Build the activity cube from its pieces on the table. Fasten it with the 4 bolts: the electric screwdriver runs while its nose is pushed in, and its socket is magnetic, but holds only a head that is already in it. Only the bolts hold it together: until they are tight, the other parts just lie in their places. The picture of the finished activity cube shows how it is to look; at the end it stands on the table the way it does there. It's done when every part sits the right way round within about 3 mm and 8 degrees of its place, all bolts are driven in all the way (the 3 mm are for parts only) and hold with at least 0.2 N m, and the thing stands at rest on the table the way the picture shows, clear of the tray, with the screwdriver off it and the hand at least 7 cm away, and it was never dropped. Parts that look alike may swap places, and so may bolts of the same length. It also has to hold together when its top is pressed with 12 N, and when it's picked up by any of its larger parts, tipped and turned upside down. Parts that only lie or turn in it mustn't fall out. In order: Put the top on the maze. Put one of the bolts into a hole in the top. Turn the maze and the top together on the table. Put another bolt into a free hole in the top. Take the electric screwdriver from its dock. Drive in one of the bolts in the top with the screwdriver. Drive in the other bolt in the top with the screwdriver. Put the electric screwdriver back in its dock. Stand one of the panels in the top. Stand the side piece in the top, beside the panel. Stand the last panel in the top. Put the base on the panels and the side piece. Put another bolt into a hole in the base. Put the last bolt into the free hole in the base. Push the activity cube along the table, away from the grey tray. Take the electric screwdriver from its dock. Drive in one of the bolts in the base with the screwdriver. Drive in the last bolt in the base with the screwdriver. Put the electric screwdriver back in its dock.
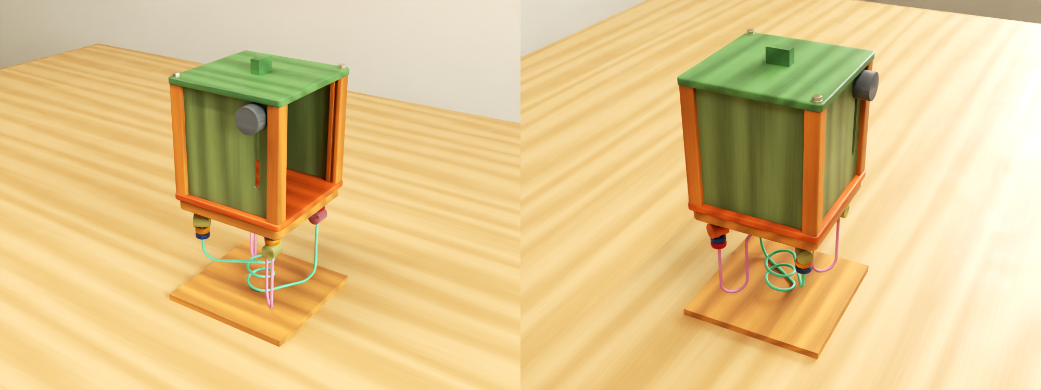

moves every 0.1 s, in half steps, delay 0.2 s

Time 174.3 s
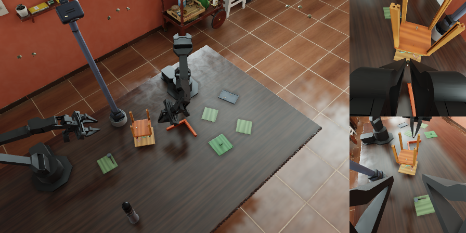C555 R399764426571563533540503408050 L467791447433574491481494598006

L451522497
L462530493
L470526489
L478518490499498502500
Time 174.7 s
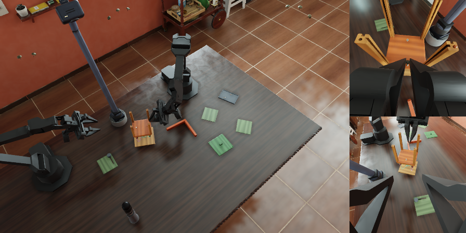C555 R399764426571562533540503408050 L457794448431572492488500599006

L485508493
hold
hold
hold
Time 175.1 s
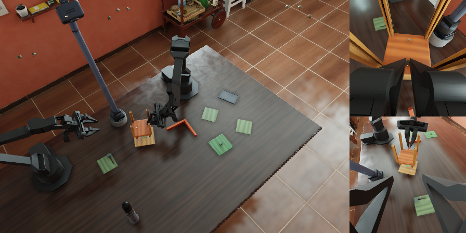C555 R399764426571562533540503408050 L454798446431572491487500599006

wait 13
L493494499
L491498498
L490502500
L489502501
L490502502
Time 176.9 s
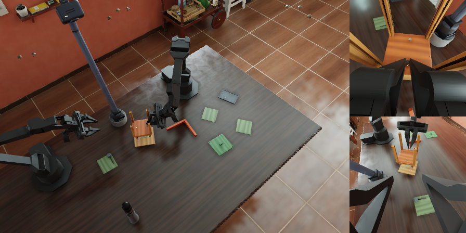C555 R399764426571562533540503408050 L454798446431572491487500599006

hold
hold
L493494499496500502500
hold
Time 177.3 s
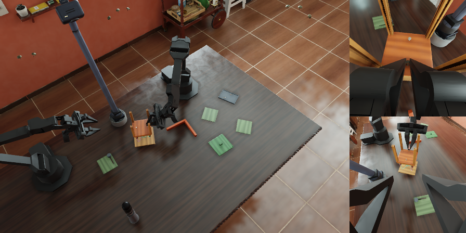C555 R399764426571562533540503408050 L453800447431572491487499599006

hold
hold
hold
hold
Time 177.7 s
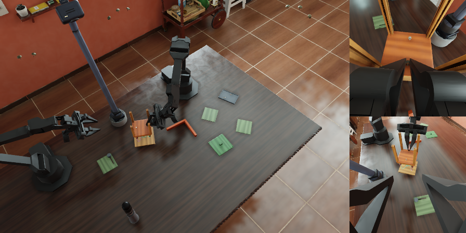C555 R399764426571562533540503408050 L453800446431572491486500599006

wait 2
L494492501
L494494501
L494496501
L494496501
L492494501
L489494501
L487490500
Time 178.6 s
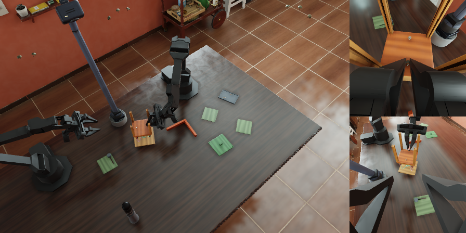C555 R399764426571562533540503408050 L453800447431571490486500599006

L486488499
hold
L491488495
L495490493
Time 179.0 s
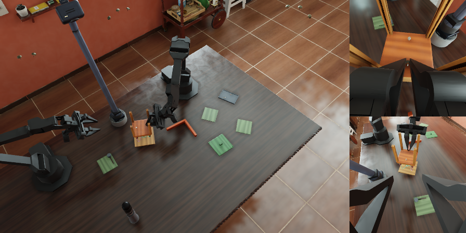C555 R399764426571562533540503408050 L452800447431571490486500599006

L501492493
L501494493
L502496494
L501498496
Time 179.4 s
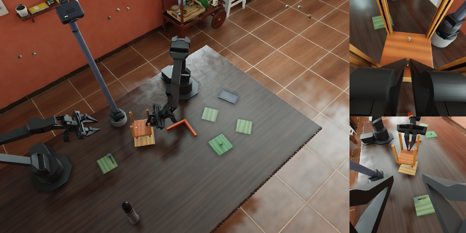C555 R399764426571562533540503408050 L452800447431571491486500599006

L503498497
hold
hold
hold
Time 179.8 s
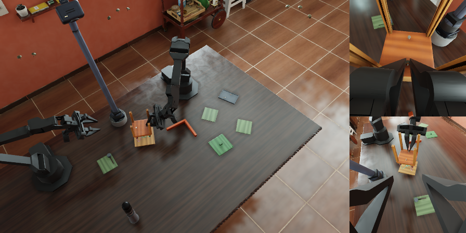C555 R399764426571562533540503408050 L453801447431572491487500599006

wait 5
L503494497499500502514
L503494497499500502507
hold
L501492496
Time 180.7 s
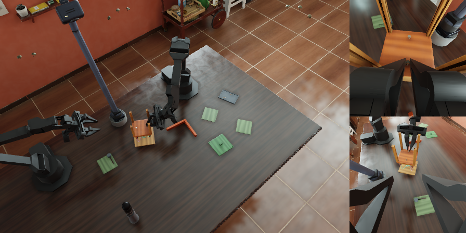C555 R399764426571562533540503408050 L453802447431571491487500599014

hold
hold
hold
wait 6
L505480494494498501500
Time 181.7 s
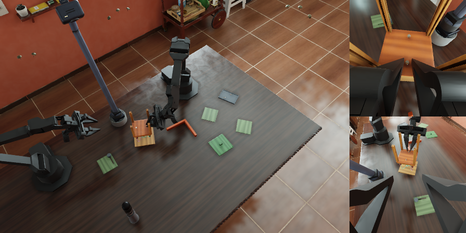C555 R399764426571562533540503408050 L453802447431572491487500599013

L510464488493498502500
L523452488490496502500
L536442488
L544436490
L548438495492498501500
L540444499492500501500
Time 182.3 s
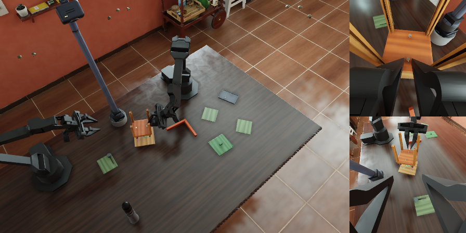C555 R399764426571562533540503408050 L456799447431571490487500599013

L526450500492502501500
L511458499
hold
L502468494
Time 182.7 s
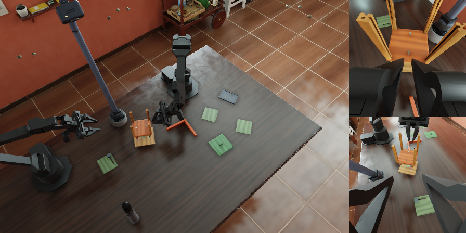C555 R399764426571562533540503408050 L462795448431571491487500599013

hold
hold
hold
hold
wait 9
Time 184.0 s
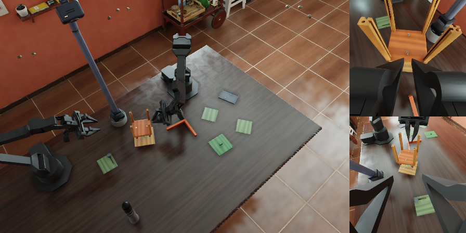C555 R399764426571562533540503408050 L462794448431571491488501599013

hold
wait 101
R513480490504506495500
R529474474502514494504
R550476448502526494500
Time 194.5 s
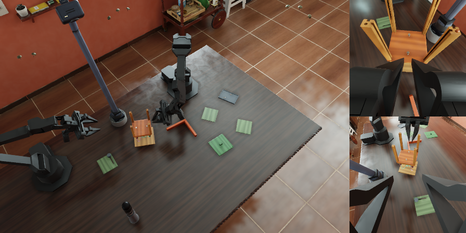C555 R399764426571562533540503408050 L462794448431571491488501599013

R568480422501536496500
R579490399501542498500
R584500380500546500500
R581506370502548501500
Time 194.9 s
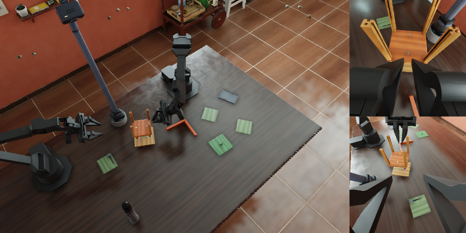C555 R407765416574563521525504403054 L462794448431571491488501599013

R575506362502548501500
R564508359502546501500
R556508357500544500504
R544510356500544500500
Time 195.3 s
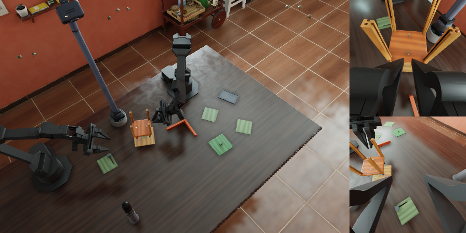C555 R416769398575566505502504400054 L462794448431571490488501599013

R534512355500544503500
R526510356502542501500
R520510354502542501500
R514510352500540500500
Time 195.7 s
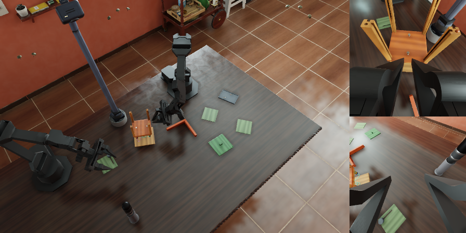C555 R423774373570570485476504403058 L462794448431571490488501599013

R510510354500538500500
R520510360500534500500
R539508369500530500500
R558506387498522499500
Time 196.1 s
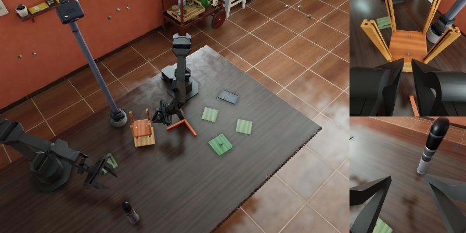C555 R424780351563573472456504410058 L462793448431571490488501599013

R571502406500516497500
R568496429498510496500
R556490450
R538486469
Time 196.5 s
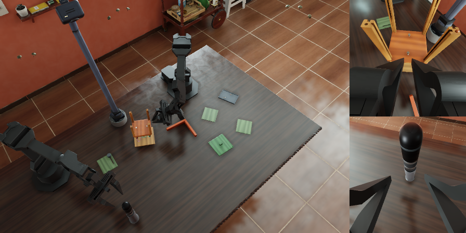C555 R432784336558574467447504415058 L462793448431571490488501599013

R523480480
hold
R507476488
hold
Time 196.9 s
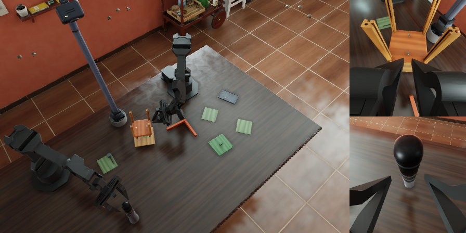C555 R436785333558574467447504415058 L462793448431571490488501599013

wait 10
R510482488
R515488484497500495500
R522498479
R527504476
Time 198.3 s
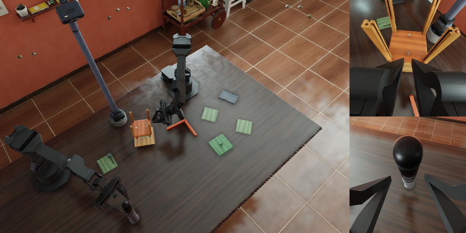C555 R437786333558574467447504416058 L462793448431571490488501599013

R531508474498500493500
R533510472
R531510474
R529506474
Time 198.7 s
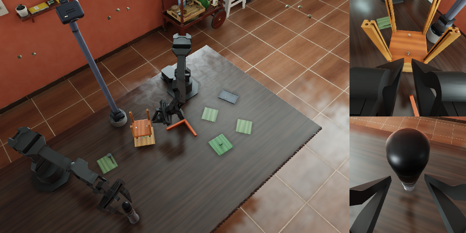C555 R440790331558574467447504415058 L462793448431571490488501599013

R522496479
R518486484
hold
hold
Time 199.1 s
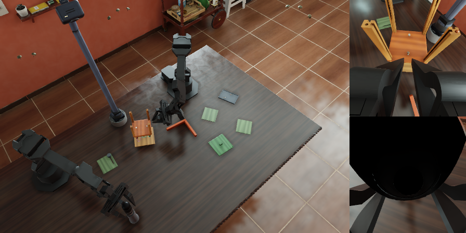C555 R443795328558575467447504415058 L462793448431571490488501599013

hold
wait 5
R508474491496500492460
R508474491496500492460
R508474491498500493460
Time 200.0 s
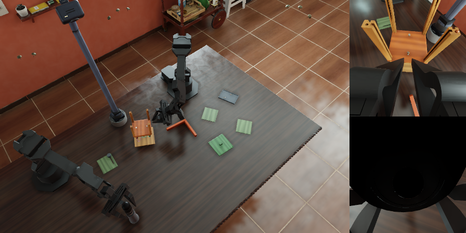C555 R443795328558574467447504415058 L462793448431571490488501599013

R505476491497502495460
R505476494497500495463
hold
hold
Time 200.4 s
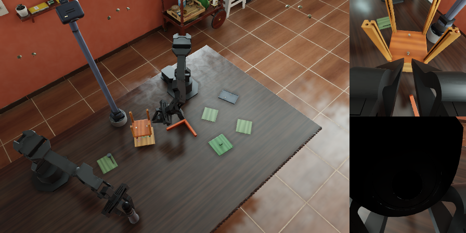C555 R443795328559574467447504415036 L462793448431571490488501599013

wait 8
R504454495496502492500
R501426496496502489500
R501400496494502488500
R503374497
R503356497493500487500
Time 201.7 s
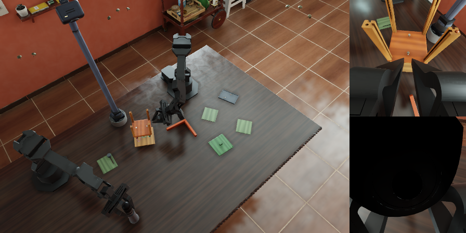C555 R443793328558574467447504416036 L462793448431571490488501599013

R504350498
R504348501491498485500
R505350504491496485500
R506350505
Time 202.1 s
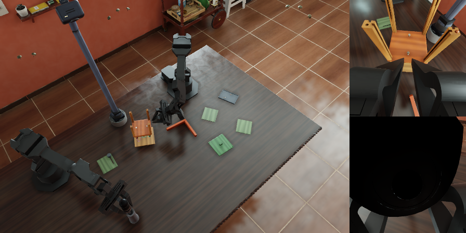C555 R443781328558575467447504416036 L462793448431571490488501599013

R503354505
R501362506
R499376507
R499396507
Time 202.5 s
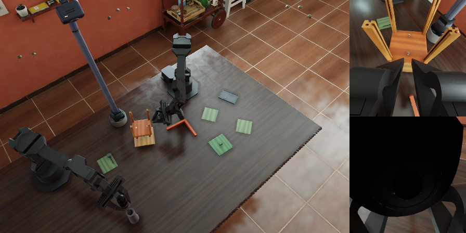C555 R443769328558574467447504415036 L462793448431571490488501599013

hold
hold
hold
hold
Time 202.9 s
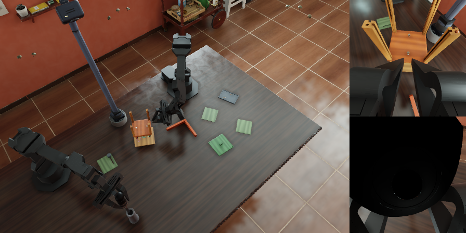C555 R443764328558574467447504415036 L462793448431571490488501599013

hold
hold
hold
hold
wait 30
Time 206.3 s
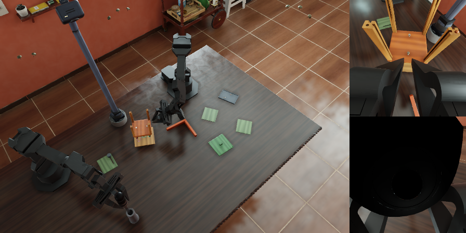C555 R443763328559574467447504415036 L462793448431571490488502599013

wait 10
R501436508 L501482496494500501503
R508432525494494485500 L513486500491502495500
R518428548494488485500 L526492506488504490493
R535432574494482488500 L547494509479508481500
R549436599496476489500 L560492512472512475500
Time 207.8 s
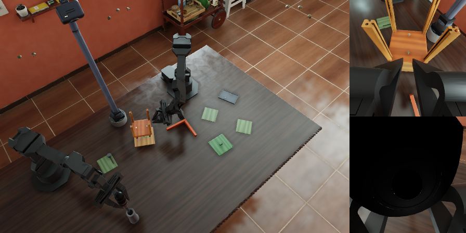C555 R443763330559574468448504414036 L463794448432573490489503599010

R556432619496472492500 L566490514467516471500
R555432632496470492500 L562490519467520468500
R551432641496468492500 L547490525468524466500
R544430643498468490500 L530490529471528466492
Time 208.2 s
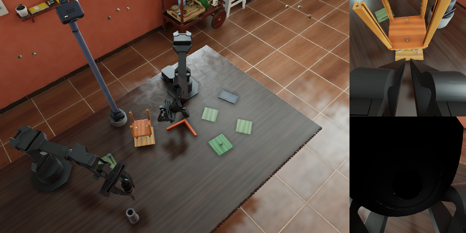C555 R450760346562574476460504409036 L472795451442580486499517599008

R534426643498468490500 L514492534475532464500
R526424639498468490500 L500494538478536464500
R518426640498470490500 L490496541480536464500
R510426641498470490500 L484494539483536463500
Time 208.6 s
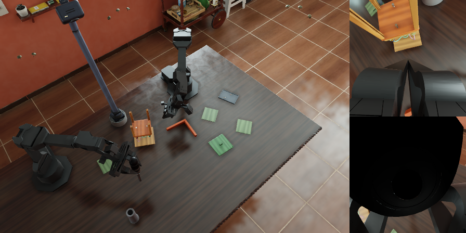C555 R456755368565575487476504403036 L476796456456588484519527595000

R501428645499470489500 L477494538485534465500
R493426646499468489500 L473492537485534465500
R487426646499468489500 L471490533482534465500
R481422644502468488500 L471486530482532465500
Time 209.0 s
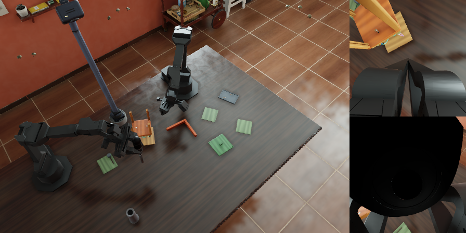C555 R457750390566575498492504400036 L473797462471595485541526587000

R474422644502468488500 L471482526478532467500
R468424641502470488500 L471478523475532467500
R461426641502470488500 L471474520473532470500
R457430640502470488500 L469470516470530471500
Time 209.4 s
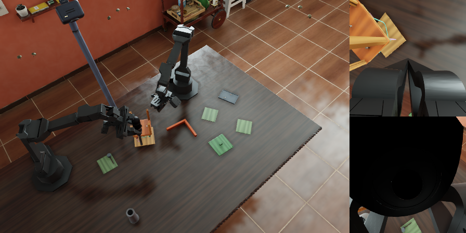C555 R455745410566575507507504400036 L470797467485597482559524577000

R465442633503472490500 L467466512467530474500
R479462625505474491500 L467464509466530475500
R503504605503482493500 L464468507468530476500
R525542587504488495500 L462474503468530476500
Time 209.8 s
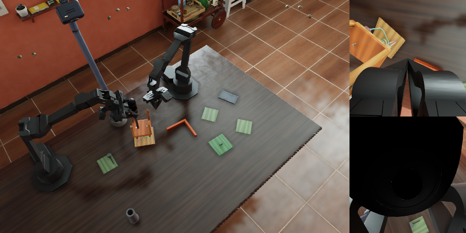C555 R449741431564575518523504403036 L465794469498595470574522563000

R540562568504492495500 L458478497466530475500
R546570555501494496500 L457482493466530475500
R532546536503496493500 L452484487466530475500
R514512521504498488500 L447486480466528475500
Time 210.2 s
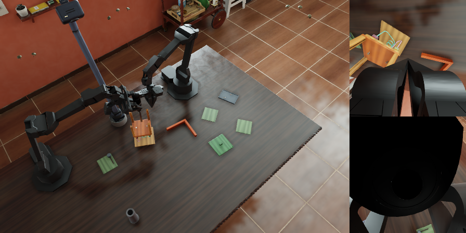C555 R453751445562575523530504405036 L459791470504589454586520547000

R501492511 L442492476467528474500
R498486506 L438498475469528472500
R496476505506500489500 L433500474470530473500
L434504477470530476500
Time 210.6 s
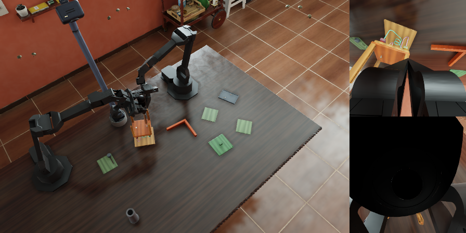C555 R457761448562575523531504405036 L451792467510578438595511529000

R495458503 L442502479474524481500
L454500481478518485500
L467496484485512493500
hold
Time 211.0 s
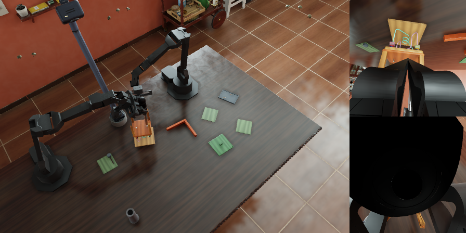C555 R457762448562575523531504405036 L443795465511568428599500515000

hold
hold
hold
hold
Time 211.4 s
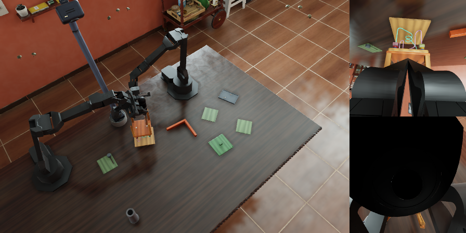C555 R457762448562575523531504405036 L442795464510566426599498512000

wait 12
L498488486496500502500
L507490469497498500500
L514494454497496500500
L515494443
L509494441
L504496444
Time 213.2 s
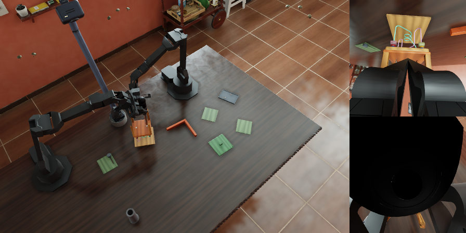C555 R457762448562575523531504405036 L443796460512566426599497513000

L497498449
L495502458496502505500
L494508472497502503500
L496514486499502502500
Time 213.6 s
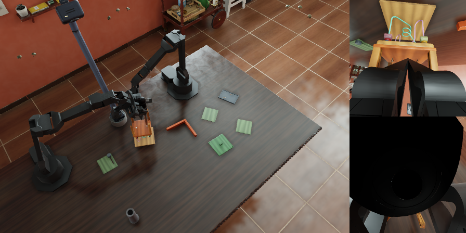C555 R457762448562575523531504405036 L445798452512566426599497514000

L500516497500500500500
L503516503501500498500
L506512502
hold
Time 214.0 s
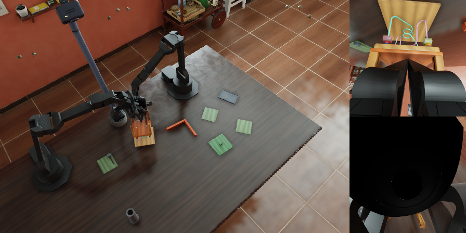C555 R457762448562575523531504405036 L445801451512566426599497513000

hold
hold
hold
hold
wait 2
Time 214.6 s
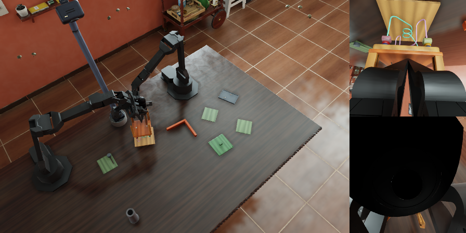C555 R457762448562575523531504405036 L445801451512566425599496512000

hold
hold
hold
hold
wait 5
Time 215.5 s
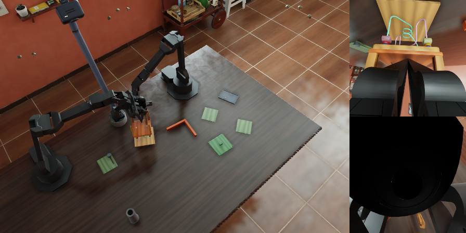C555 R457762448562575523531504405036 L445801451512566425599496512000

hold
hold
hold
hold
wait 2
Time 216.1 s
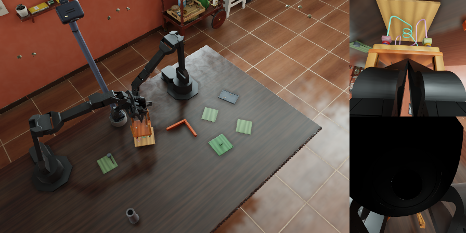C555 R457762448562575523531504405036 L445801451512566425599496512000

hold
hold
hold
hold
hold
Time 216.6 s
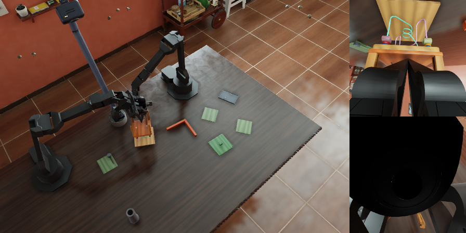C555 R457762448562575523531504405036 L445801451512566425599496512000

hold
hold
hold
R495454503
R493458505
